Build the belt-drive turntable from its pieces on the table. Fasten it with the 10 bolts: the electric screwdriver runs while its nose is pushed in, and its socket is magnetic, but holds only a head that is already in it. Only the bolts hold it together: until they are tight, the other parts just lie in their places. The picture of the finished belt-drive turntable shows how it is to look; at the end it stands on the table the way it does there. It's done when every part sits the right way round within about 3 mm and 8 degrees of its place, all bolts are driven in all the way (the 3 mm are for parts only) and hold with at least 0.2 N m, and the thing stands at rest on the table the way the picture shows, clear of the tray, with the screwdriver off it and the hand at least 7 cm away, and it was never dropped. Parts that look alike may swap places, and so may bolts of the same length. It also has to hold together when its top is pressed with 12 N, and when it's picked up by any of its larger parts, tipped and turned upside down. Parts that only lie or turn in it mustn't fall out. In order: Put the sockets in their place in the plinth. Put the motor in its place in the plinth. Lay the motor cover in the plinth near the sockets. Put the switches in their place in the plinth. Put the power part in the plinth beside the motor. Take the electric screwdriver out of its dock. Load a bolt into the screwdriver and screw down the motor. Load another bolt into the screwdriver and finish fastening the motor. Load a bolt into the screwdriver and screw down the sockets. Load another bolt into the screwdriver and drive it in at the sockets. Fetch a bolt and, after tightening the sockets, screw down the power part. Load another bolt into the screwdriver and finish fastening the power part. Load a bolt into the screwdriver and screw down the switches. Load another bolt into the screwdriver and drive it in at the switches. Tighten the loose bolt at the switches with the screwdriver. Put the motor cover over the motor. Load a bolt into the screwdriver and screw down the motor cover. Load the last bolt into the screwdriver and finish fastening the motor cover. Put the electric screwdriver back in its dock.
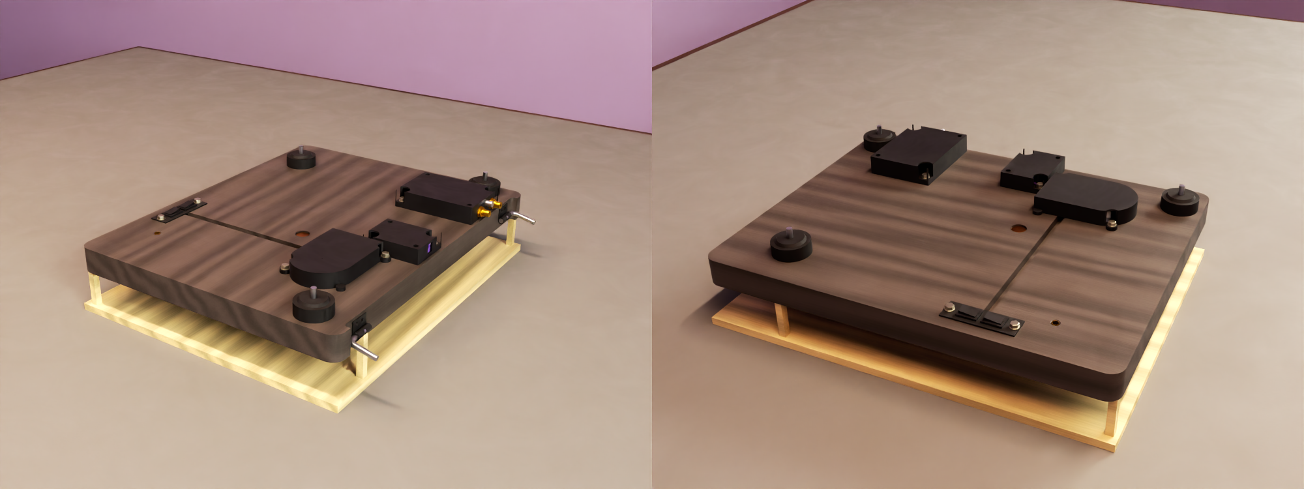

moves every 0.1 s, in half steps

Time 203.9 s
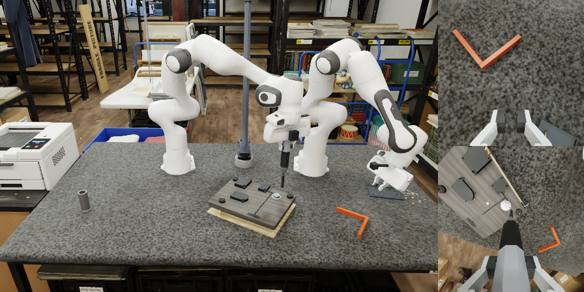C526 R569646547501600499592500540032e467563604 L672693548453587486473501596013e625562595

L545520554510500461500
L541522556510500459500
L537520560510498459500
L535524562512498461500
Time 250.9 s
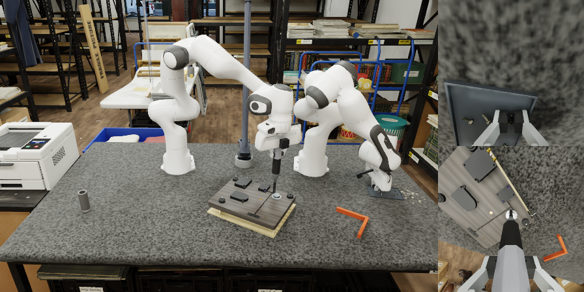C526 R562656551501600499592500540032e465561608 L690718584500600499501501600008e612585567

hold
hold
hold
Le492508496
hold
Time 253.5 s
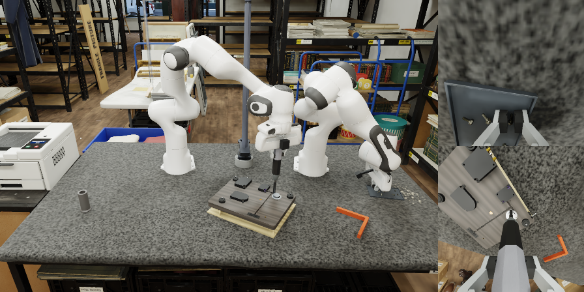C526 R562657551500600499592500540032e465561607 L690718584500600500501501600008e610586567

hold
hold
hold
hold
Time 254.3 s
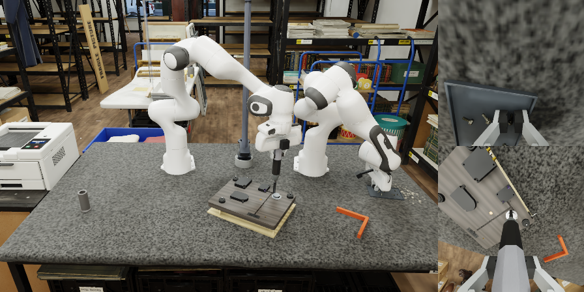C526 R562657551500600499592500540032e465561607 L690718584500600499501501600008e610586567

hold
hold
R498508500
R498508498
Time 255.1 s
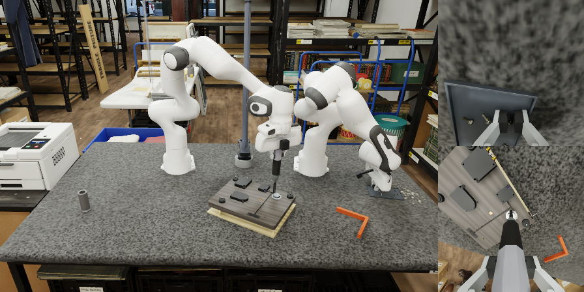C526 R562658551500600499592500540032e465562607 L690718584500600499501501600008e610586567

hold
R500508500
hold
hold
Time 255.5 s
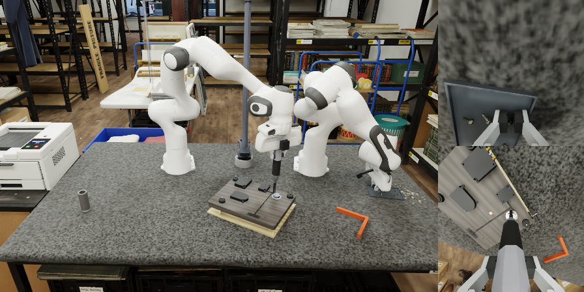C526 R562658551500600499592500540032e465562606 L690718584500600499501501600008e610586567

R498508500
hold
R498508500
hold
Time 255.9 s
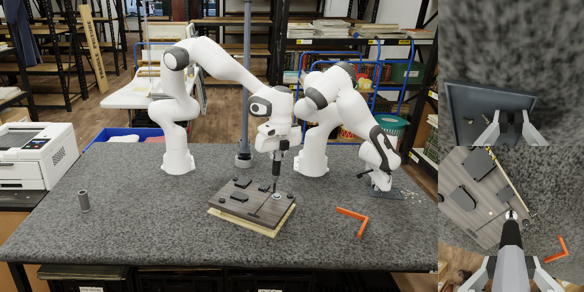C526 R562658551501600499592500540032e465562606 L690718584500600499501501600008e610586567

hold
hold
hold
hold
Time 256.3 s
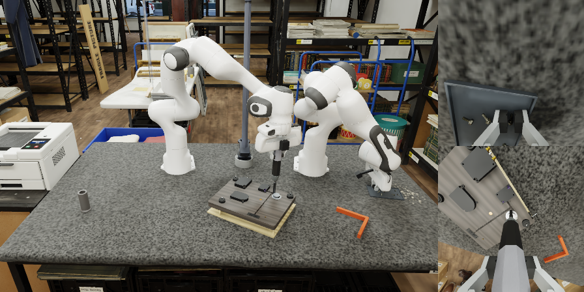C526 R562658551500600499592500540032e465562606 L690718584500600499501501600008e610586567

hold
R498508500
hold
R500508500
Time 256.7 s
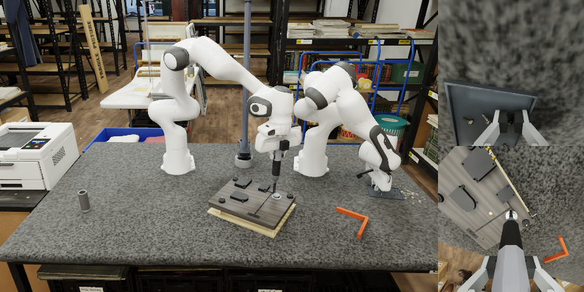C526 R562658551500600499592500540032e465562606 L690718584500600499501501600008e610586567

hold
hold
hold
hold
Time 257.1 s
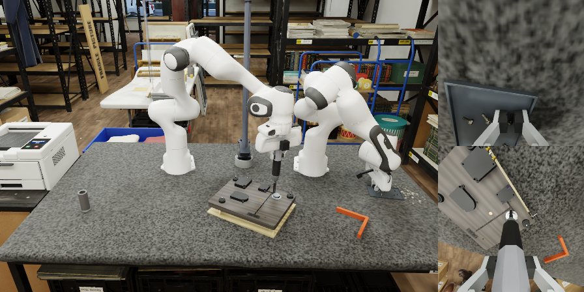C526 R562658551500600499592500540032e465562606 L690718584500600499501501600008e610586567

hold
hold
hold
hold
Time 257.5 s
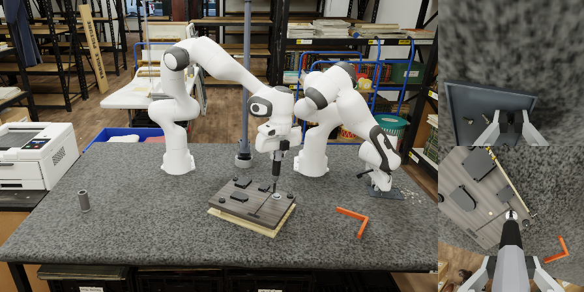C526 R562658551500600499592500540032e465562606 L690718584500600499501501600008e610586567

hold
hold
hold
hold
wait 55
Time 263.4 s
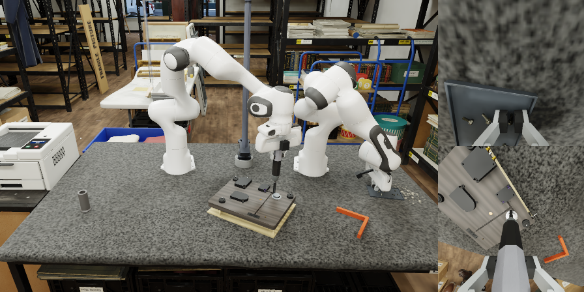C526 R562658551500600499592500540032e465562606 L690718584500600499501501600008e610586567

hold
hold
hold
hold
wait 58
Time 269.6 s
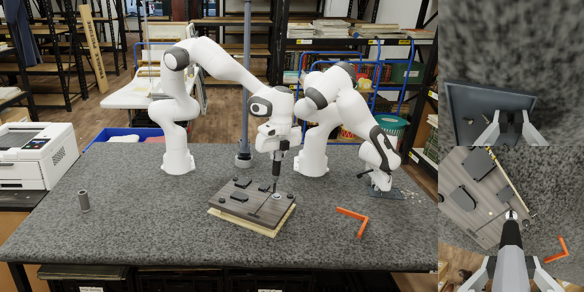C526 R562658551500600499592500540032e465562606 L690718584500600499501501600008e610586567

hold
hold
hold
hold
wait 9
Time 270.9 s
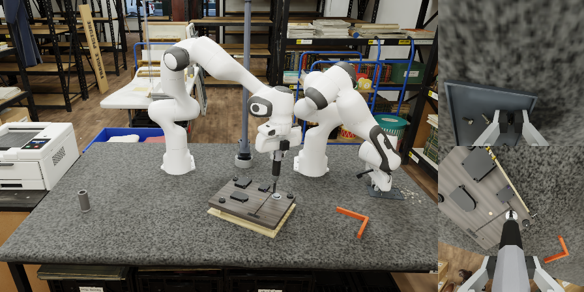C526 R562658551500600499592500540032e465562606 L690718584500600499501501600008e610586567

hold
hold
hold
hold
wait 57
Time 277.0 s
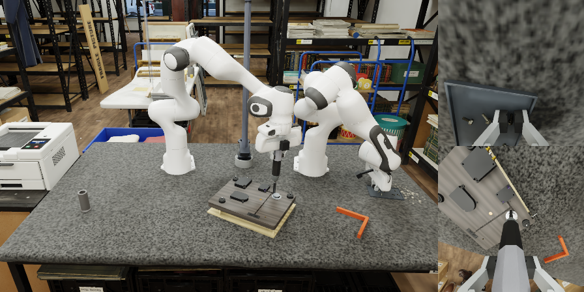C526 R562658551500600499592500540032e465562606 L690718584500600499501501600008e610586567

hold
hold
hold
hold
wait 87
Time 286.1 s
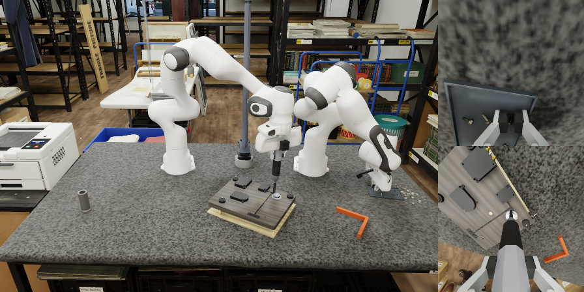C526 R562658551500600499592500540032e465562606 L690718584500600499501501600008e610586567

hold
hold
hold
hold
hold
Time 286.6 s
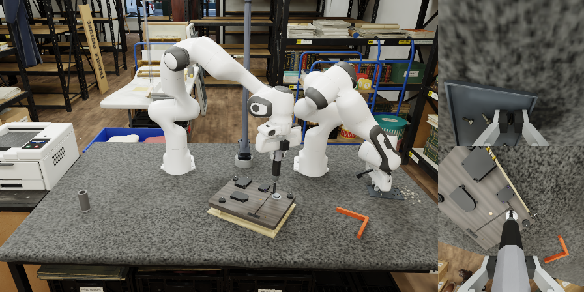C526 R562658551500600499592500540032e465562606 L690718584500600499501501600008e610586567

hold
hold
hold
hold
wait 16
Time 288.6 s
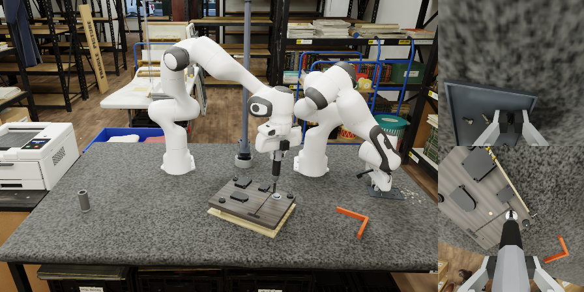C526 R562658551500600499592500540032e465562606 L690718584500600499501501600008e610586567

hold
hold
hold
hold
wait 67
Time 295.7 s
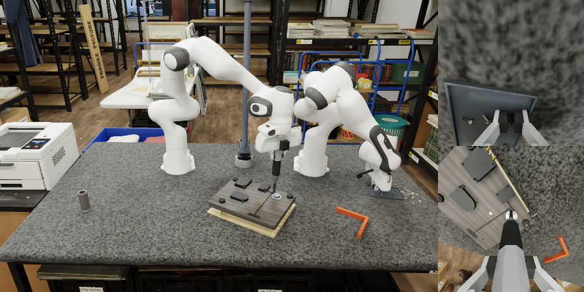C526 R562658551500600499592500540032e465562606 L690718584500600499501501600008e610586567

hold
hold
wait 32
L500498500
hold
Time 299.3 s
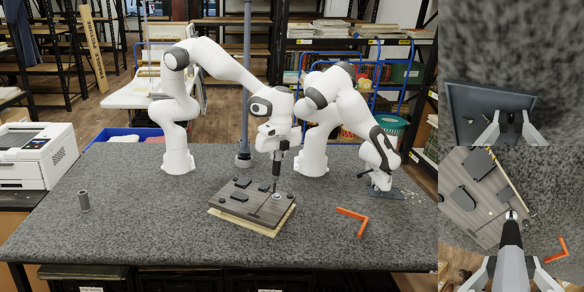C526 R562658551500600499592500540032e465562606 L690718584500600499501501600008e610586567

L498496500
L496496500
L496498500
L498502500
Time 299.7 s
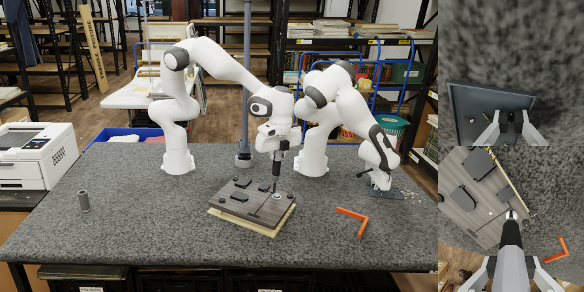C526 R562658551500600499592500540032e465562606 L689717584500600499501501600008e610585568

L500504498
L500504500
hold
R498508500 L500502500
L500500500500500500497
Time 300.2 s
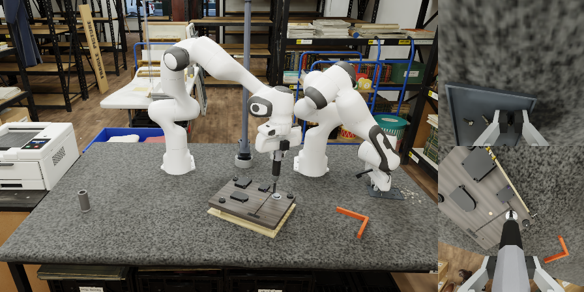C526 R562658551500600499592500540032e465562606 L689718584500600499501501600008e610585567

L500500500
hold
L500500500500500500497
hold
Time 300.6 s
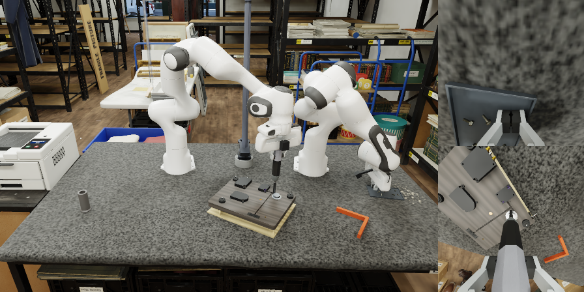C526 R562658551500600499592500540032e465562606 L689718584500600500501500600002e610585567

hold
L500502500500500500504
hold
hold
hold
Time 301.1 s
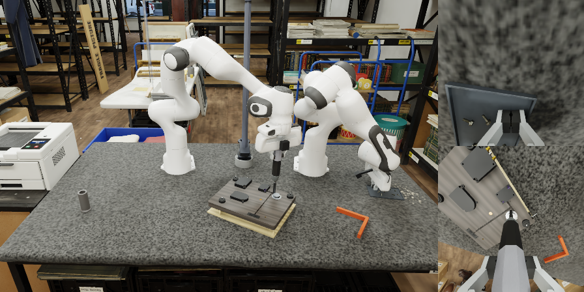C526 R562658551500600499592500540032e465562606 L689718584500600500501500600002e610585567

hold
hold
hold
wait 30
R498502500 L500496498
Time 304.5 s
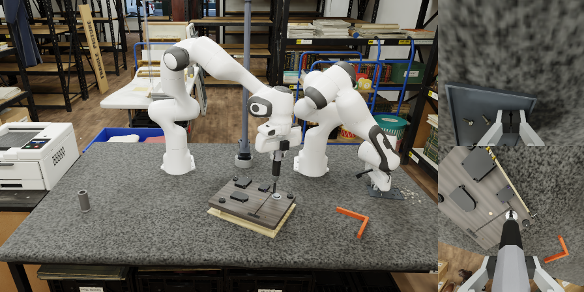C526 R562658551500600499592500540032e465562606 L689718584500600500501500600002e610585567

R500488500 L500478498
R500468500 L498460494500502498500
R502438500 L495448482500512494500e466458550
R502410496 L491446472500522490500
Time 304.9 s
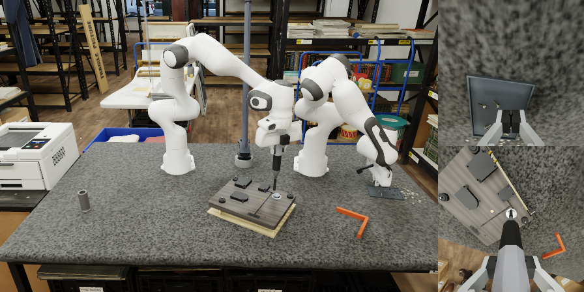C526 R562652551501600499592500540032e464560609 L689711583501600499504501600002e607579574

R502398496 L489456471499530484500
R500396494 L487470475497532482500
R501394488 L489478473495534482500
R499394482 L491480472495534482500
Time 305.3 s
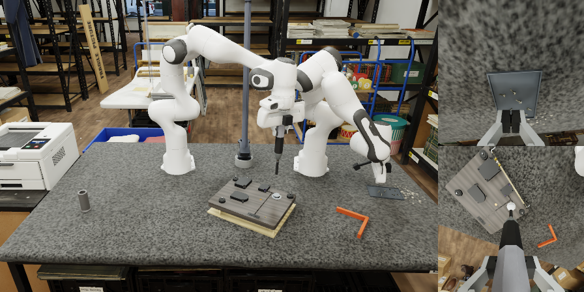C526 R562628549501600499592500540032e463558616 L686703576514599495530501595002e600573583

R499396472 L491482472495534482500e475494523
R496404462 L489482473493534484500
R493420442 L491484472491534484500
R488440424 L489484471491534486500
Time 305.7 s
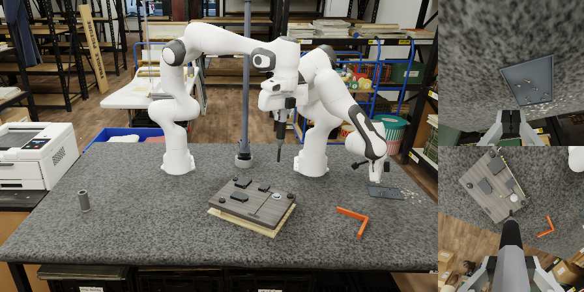C526 R561610540501600499592500540032e463559613 L684699570523596485553500585002e595572588

R486468407 L489484471491534484500e463510514
R487488400 L489484471489534486500
R490500406 L491484470487534487500
R492502422 L492484468487532489500
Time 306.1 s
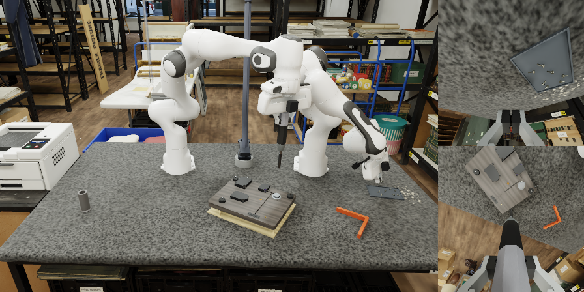C526 R559608520500600500592500540032e466566598 L682696564527592471573500569002e587574591

R495504442 L492484468485532489500
R496506464498500500500 L490484468486534491500
R501502486 L489482471486534491500
L489482471484534493500
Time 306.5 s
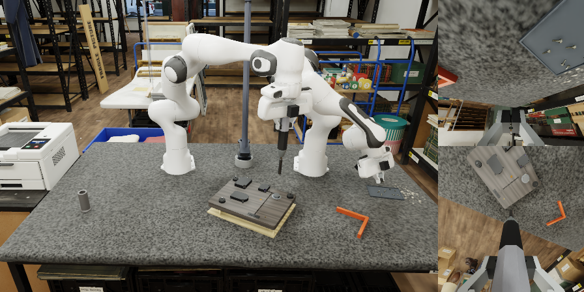C526 R558609514500600499592500540032e468569593 L680692557525586456587500549002e580578594

L487484471484534493500
R498498500 L489486471484534493500
L489486471482534495500
L489486471482534497500
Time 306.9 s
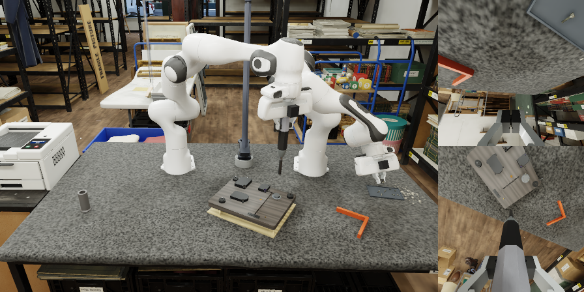C526 R558609514501600499592500540032e468569593 L677689551515579441597500525002e577580595

L487484471482534497500
L485484471482532499500
L485484471482532501500
L485484471482534501500
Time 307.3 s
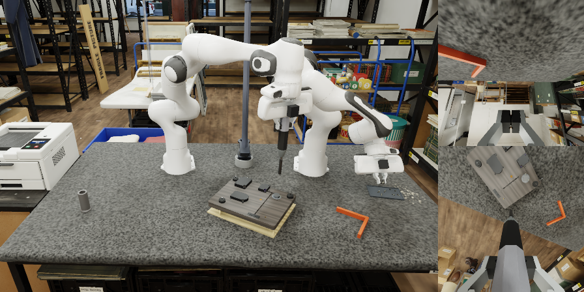C526 R558609514501600499592500540032e468569593 L674686545500571429600500501002e579579593

L485482471482534501500e539480484
L485482473482534503500
L485482473482534505500
L483484475482534507500
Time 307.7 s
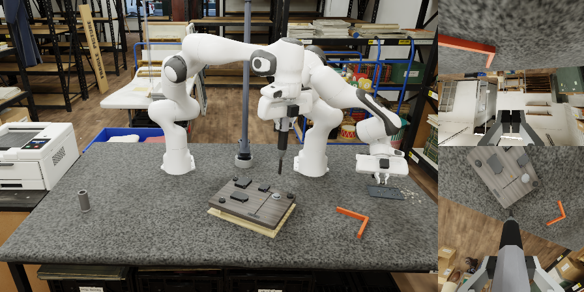C526 R558609514501600499592500540032e468569593 L671683539483562423598500478002e588575590

L481482475482534507500
L481482477484534507500
L481484477484534509500
L479486477484534509500
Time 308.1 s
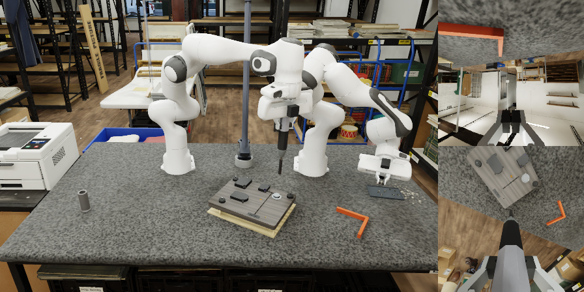C526 R558609514501600498592500540032e468569593 L667679533459550424588500452002e599572586

L477486477484534511500
L473486479487536513500
L475488481487536513500
L475488481489534513500e543510472
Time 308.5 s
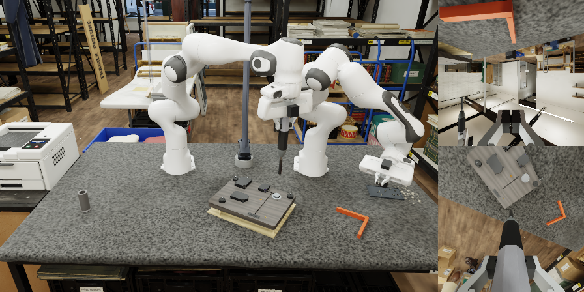C526 R558609514501600498592500540032e468569593 L661676529437538433573500431002e611571582

L473488483489534513500
L471488483489534515500
L473486485489534515500
L471484487491534514500
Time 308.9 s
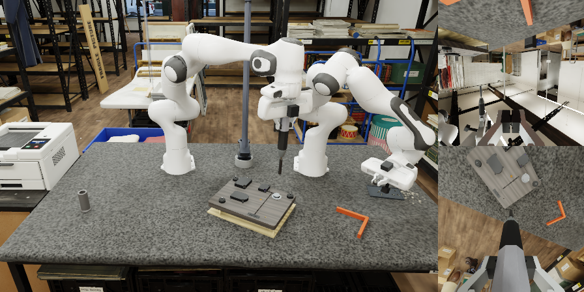C526 R558609514501600498592500540032e468569593 L656673526419526448554500416002e618574577

L467484490493534516500e521524471
L464484492493534516500
L460486494493534518500
L452484494495532516500
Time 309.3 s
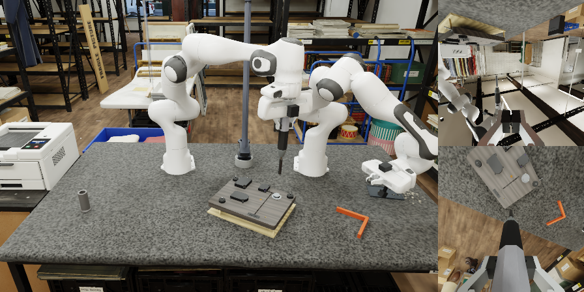C526 R558609514501600498592500540032e468569593 L648670524406514469531500405002e622578572

L430480495497522512500e482496505
L412476498498512506500
L404482505e458462546
L402490509
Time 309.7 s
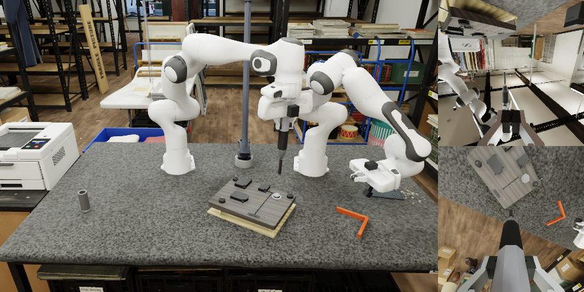C526 R558609514500600499592500540032e468569593 L629666524403509477523501403002e616574576

L396492509
L394490503e475458565
L394492497
L393494491
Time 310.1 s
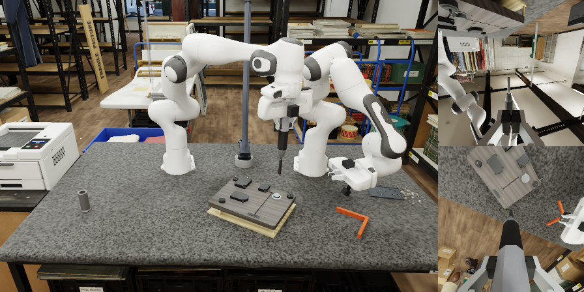C526 R558609514500600499592500540032e468569593 L607665524403509477523500403002e611566589

L393496487e488478545
L393502485
L397506483
L401510479
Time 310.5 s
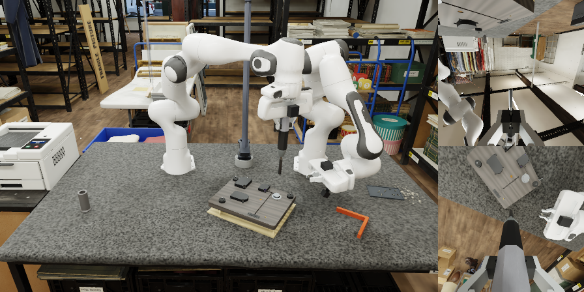C526 R558609514500600499592500540032e468569593 L585665520403509477523501403002e607563596

L401512477e456512502
L403514477
L409514480
L421510482
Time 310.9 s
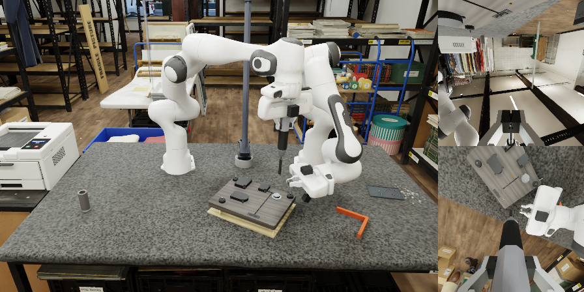C526 R558609514500600499592500540032e468569593 L568667516403509477523501403002e599566597

L439508487
L459504490
L482504495
hold
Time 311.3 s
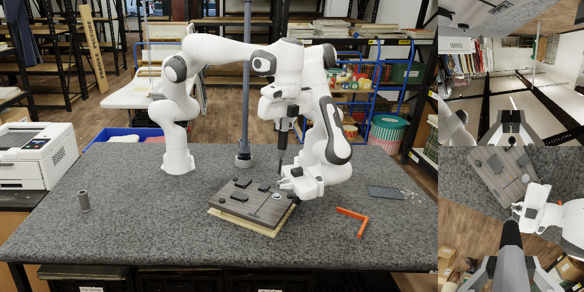C526 R558609514500600499592500540032e468569593 L558669514403510477523500403002e595567597

L500500498
hold
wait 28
R502502500
R504512502
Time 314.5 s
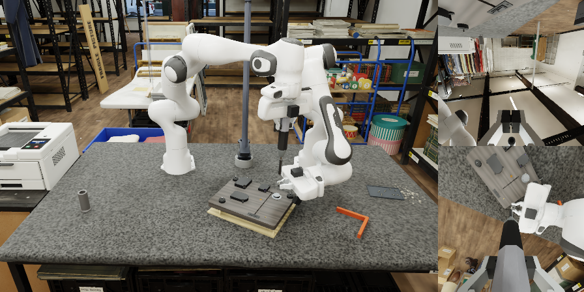C526 R558609514501600499592500540032e468569593 L558669514403510477523500403002e595567597

R504520502
R502520500
R500516498
R500514500
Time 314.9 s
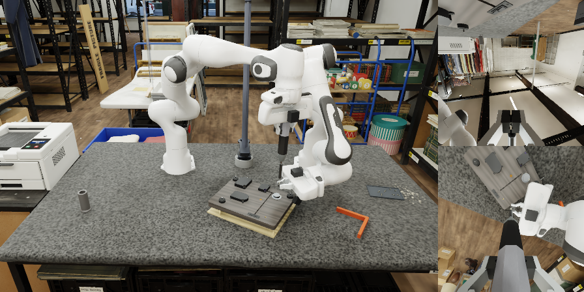C526 R559614514500600499592500540032e468569593 L558669514403510477524500403002e595567597

R502512500
R502508500
R500506500
R500504500 L500498500
